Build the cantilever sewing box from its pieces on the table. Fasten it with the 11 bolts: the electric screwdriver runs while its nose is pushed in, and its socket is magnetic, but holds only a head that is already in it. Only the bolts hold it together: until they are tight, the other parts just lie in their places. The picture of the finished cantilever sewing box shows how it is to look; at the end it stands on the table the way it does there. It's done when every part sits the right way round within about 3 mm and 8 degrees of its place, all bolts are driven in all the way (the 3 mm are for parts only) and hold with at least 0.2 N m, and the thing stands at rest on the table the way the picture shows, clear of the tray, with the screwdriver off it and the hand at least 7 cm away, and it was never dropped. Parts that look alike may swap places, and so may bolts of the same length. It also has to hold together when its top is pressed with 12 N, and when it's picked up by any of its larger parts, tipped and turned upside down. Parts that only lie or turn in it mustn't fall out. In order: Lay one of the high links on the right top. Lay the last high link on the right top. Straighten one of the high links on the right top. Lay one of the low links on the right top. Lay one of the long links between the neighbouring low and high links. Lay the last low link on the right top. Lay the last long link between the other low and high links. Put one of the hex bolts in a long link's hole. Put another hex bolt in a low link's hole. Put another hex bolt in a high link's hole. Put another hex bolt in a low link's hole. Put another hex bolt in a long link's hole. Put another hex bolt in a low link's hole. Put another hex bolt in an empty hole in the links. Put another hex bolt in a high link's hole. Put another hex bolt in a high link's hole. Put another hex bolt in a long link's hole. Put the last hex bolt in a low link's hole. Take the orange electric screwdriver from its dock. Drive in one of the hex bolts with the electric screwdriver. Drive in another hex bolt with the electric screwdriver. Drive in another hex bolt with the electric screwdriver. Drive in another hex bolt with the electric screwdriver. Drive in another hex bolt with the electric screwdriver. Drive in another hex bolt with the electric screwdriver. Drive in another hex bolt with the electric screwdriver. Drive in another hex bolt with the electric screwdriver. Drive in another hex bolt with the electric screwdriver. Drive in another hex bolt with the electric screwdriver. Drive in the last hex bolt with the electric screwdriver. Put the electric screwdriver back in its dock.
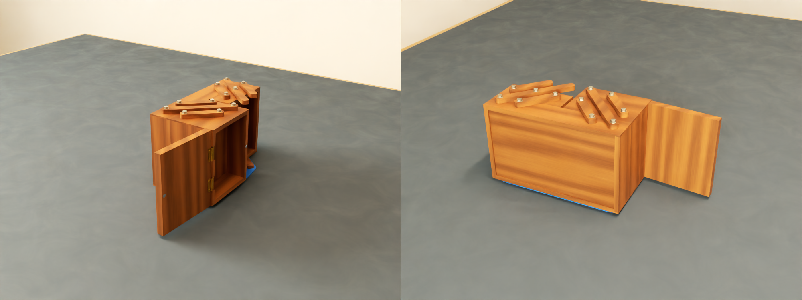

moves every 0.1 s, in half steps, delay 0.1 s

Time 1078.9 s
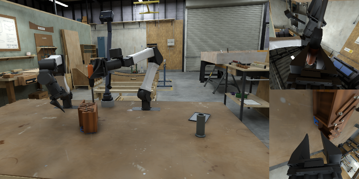C512 R412579491544589484587464534040 L437543505421516441560502420029

L497492490494498499500
L492492497501502506500
L488492501505504509500
hold
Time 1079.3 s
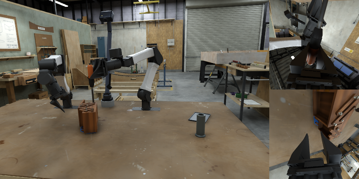C512 R412579491544589484587464534040 L437543505421516441560502420029

L488492501503502508500
hold
hold
hold
L490492499
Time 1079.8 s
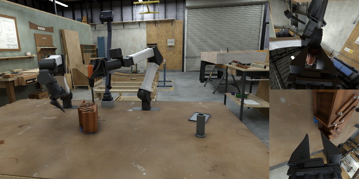C512 R412579491544589484587464534040 L437543505421516441560503420029

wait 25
L496514502506502499500
L506548505513500487500
L515584509522500476500
L522622518531500465500
L532654527540500456500
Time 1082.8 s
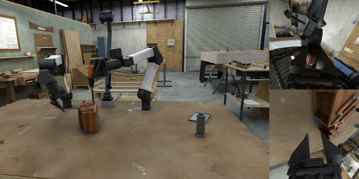C512 R412579491544589484586464534040 L437543505421516441560501420029

L539682534547500448500
L545690538551500447500
L544688540551500447500
L546684540
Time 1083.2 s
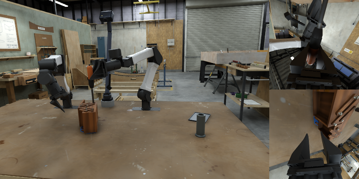C512 R412579491544589484586464534040 L437545504422519441560501420029

hold
L544678540
hold
L543676538
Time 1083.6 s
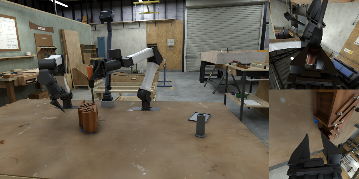C512 R412579491544589484586464534040 L437546504422519441561501420029

hold
hold
hold
hold
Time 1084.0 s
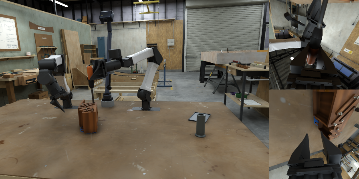C512 R412579491544589484586464534040 L437546504422520441561501420029

hold
hold
L542674540
hold
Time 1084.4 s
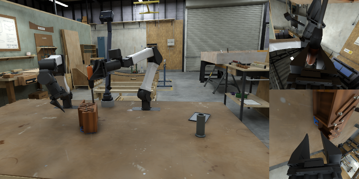C512 R412579491544589484586464534040 L437546504422520441561501420029

hold
hold
hold
hold
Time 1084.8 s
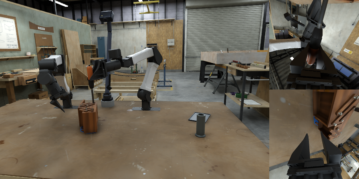C512 R412579491544589484586464534040 L437546504422520441561501420029

hold
hold
L542674540
hold
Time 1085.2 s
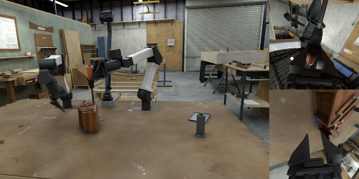C512 R412579491544589484586464534040 L437546504422520441561501420029

hold
hold
hold
L542674540
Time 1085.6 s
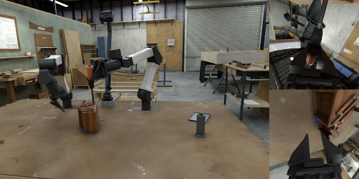C512 R412579491544589484586464535040 L437546504422520441561502420029

hold
hold
hold
L542674540547500450500
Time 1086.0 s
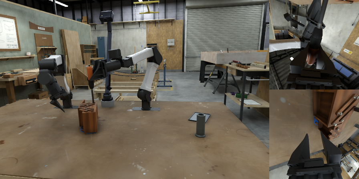C512 R412579491544589484586464535040 L437546504422520441561502420029

hold
L542676540
hold
hold
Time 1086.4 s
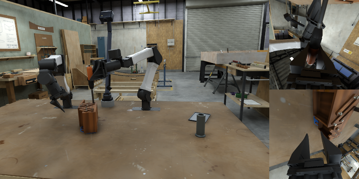C512 R412579491544589484586464535040 L437546504422520441561502421029

hold
hold
L542676540
hold
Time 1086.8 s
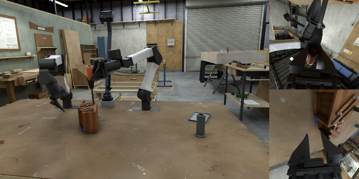C512 R412579491544589484586464535040 L437546504422520441561502421029

hold
hold
hold
hold
